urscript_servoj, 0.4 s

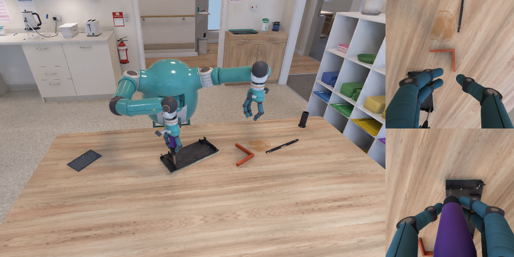R joints 112 34 -57 73 86 -103 -147, 571 -13 905, -2 4 -100, -87 -49 -1, 27, tips 0 -20 144, 12 25 146, -12 23 146. L joints 113 86 -59 87 -78 111 54, 521 379 1023, 0 0 -100, 91 41 0, 24, tips 0 21 145, 12 -20 147, -12 -20 147. Torso joints 367. Base. Camera 1442 -44 1586, -83 12 -55, 14 99 0
servoj([1.9613, 0.6013, -1.0030, 1.2756, 1.4963, -1.8007, -2.5708]) # right
rq_move(201) # right
set_thumb([0.000, -0.020, 0.144]) # right
set_index([0.012, 0.025, 0.146]) # right
set_middle([-0.012, 0.023, 0.146]) # right
servoj([1.9789, 1.5083, -1.0232, 1.5113, -1.3659, 1.9358, 0.9459]) # left
rq_move(207) # left
set_thumb([0.000, 0.021, 0.145]) # left
set_index([0.012, -0.020, 0.147]) # left
set_middle([-0.012, -0.020, 0.147]) # left
set_torso([0.367])
set_base([0.000, 0.000, 0.0000])

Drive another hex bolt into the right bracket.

servoj([1.9567, 0.6031, -1.0040, 1.2804, 1.4908, -1.7924, -2.5693]) # right
rq_move(230) # right
set_thumb([0.000, -0.018, 0.144]) # right
set_index([0.012, 0.022, 0.146]) # right
set_middle([-0.012, 0.019, 0.146]) # right
servoj([1.9788, 1.5070, -1.0236, 1.5094, -1.3668, 1.9356, 0.9449]) # left
rq_move(206) # left
set_thumb([0.000, 0.022, 0.145]) # left
set_index([0.012, -0.020, 0.146]) # left
set_middle([-0.012, -0.021, 0.147]) # left
